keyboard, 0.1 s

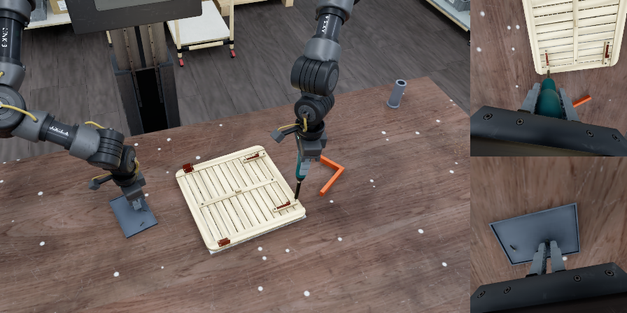R -286 989 706, 4 100 3, -52 0 85, 10. L 186 815 710, 0 100 0, -6 0 100, 34. Base. Camera 1007, 1 74 67, 100 -1 0

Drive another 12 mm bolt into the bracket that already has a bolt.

L> f2 x34
